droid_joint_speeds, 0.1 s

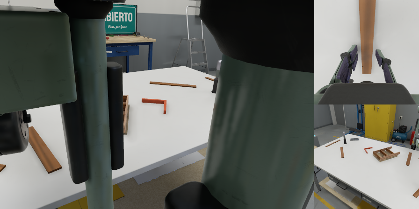R joints 10 89 -89 48 89 -91 54, 890 165 31, -1 0 -100, -28 -96 0, 48. Torso joints 621. Base. Camera -175 -52 460, 75 -52 -40, -55 -83 5

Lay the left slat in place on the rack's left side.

[0.03, -0.01, -0.02, 0.07, -0.03, 0.03, 0.05, 0.60, 0.000, 0.000, 0.000, 0.00]
